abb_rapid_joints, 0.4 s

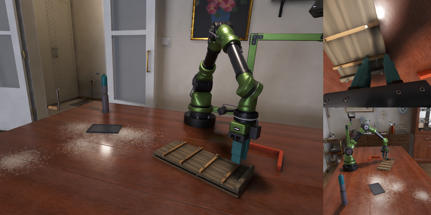R joints -21 35 4 95 -18 57 -52, 419 183 55, 1 0 -100, -88 47 -1, 30. Camera 1030 119 371, -91 -30 -27, -32 95 3
MoveAbsJ [-20.5,35.3,3.9,95.3,-17.9,57.2,-51.6], vmax, fine, tool0;
g_MoveTo 30.0;

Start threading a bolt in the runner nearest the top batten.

MoveAbsJ [-20.4,35.7,4.3,95.1,-18.3,57.3,-53.1], vmax, fine, tool0;
